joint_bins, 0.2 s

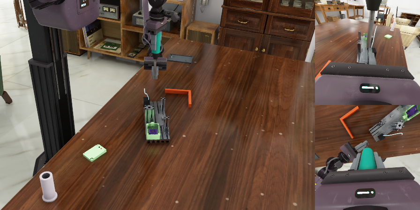R joints 114 -1 -110 92 -68 23 8, 428 70 292, 0 0 -100, -9 -100 0, 36. L joints 56 58 -118 98 26 27 -126, 425 79 136, 33 -92 -20, -94 -34 0, 2. Torso joints 802. Base. Camera 899 -1228 873, -28 79 -54, 93 35 4

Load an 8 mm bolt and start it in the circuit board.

128 128 128 128 128 128 128 61 129 129 128 129 127 128 128 0 128 128 128 128
